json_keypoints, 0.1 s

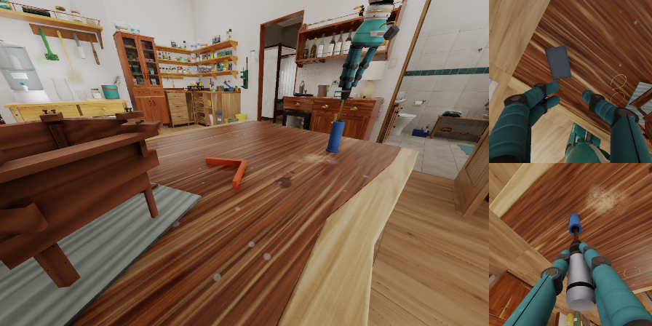R 352 -741 253, 15 -14 -98, 55 84 -4, 16, tips 0 -8 154, 12 22 157, -12 30 158. L 419 524 291, 0 0 -100, 55 -83 0, 33, tips 0 26 146, 12 -24 147, -12 -24 146. Base. Head -44 25. Camera 168 -64 229, 65 -63 -42, -69 -72 0
{"right": {"points": [334.9, -724.2, 370.4, 342.5, -756.1, 253.6, 362.3, -725.9, 252.2], "thumb": [0.0, -7.5, 154.4], "index": [11.5, 21.9, 157.5], "middle": [-11.5, 29.6, 157.8]}, "left": {"points": [419.6, 524.2, 411.2, 434.0, 501.7, 291.2, 404.6, 545.9, 291.1], "thumb": [0.0, 26.0, 145.8], "index": [11.5, -24.4, 147.1], "middle": [-11.5, -24.1, 146.3]}, "base": [0.0, 0.0, 0.000], "head": [-0.767, 0.435]}

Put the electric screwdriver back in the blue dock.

{"right": {"points": [334.7, -724.4, 337.4, 346.6, -749.9, 220.3, 358.3, -732.1, 219.5], "thumb": [4.0, 58.9, 103.9], "index": [7.5, -28.0, 137.5], "middle": [-15.5, -27.4, 137.8]}, "left": {"points": [419.2, 524.5, 411.9, 433.8, 501.9, 292.0, 404.4, 546.1, 291.8], "thumb": [0.0, 25.9, 145.9], "index": [11.5, -24.5, 147.0], "middle": [-11.5, -24.0, 146.3]}, "base": [0.0, 0.1, 0.000]}
